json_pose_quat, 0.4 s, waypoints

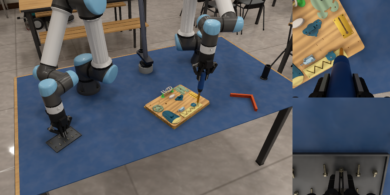R 415 -625 29, 6 3 -100, -44 90 0, 2. L 473 124 208, -1 0 -100, 21 98 0, 32. Camera 1337 -579 925, -71 31 -63, 40 92 1
{"right": {"position": [0.415, -0.625, 0.029], "rotation": [0.033, -0.228, 0.973, 0.005], "gripper": 0.002}, "left": {"position": [0.473, 0.124, 0.208], "rotation": [0.002, -0.105, -0.994, 0.002], "gripper": 0.032}}

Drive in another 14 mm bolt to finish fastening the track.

{"right": {"position": [0.415, -0.625, 0.028], "gripper": 0.000}, "left": {"position": [0.473, 0.124, 0.205], "gripper": 0.000}}
